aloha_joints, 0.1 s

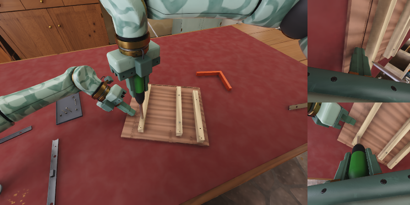R joints 124 13 -94 95 -107 107 17, 489 -4 944, 0 0 -100, 50 -87 0, 30. L joints 84 33 -80 87 -90 75 4, 531 35 782, -21 -66 -72, -22 -69 70, 0. Torso joints 182. Base. Head -8 50. Camera 216 -10 1208, 64 -9 -77, -13 -99 0
[1.466, 0.570, -1.392, 1.515, -1.573, 1.305, 0.066, 0.00, 2.166, 0.231, -1.648, 1.657, -1.859, 1.865, 0.296, 0.27, 0.182, 0.000, 0.000, 0.000, -0.133, 0.874]

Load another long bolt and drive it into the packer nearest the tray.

[1.463, 0.567, -1.397, 1.511, -1.578, 1.304, 0.068, 0.00, 2.161, 0.230, -1.651, 1.658, -1.862, 1.860, 0.298, 0.18, 0.181, 0.000, 0.000, 0.000, -0.131, 0.874]
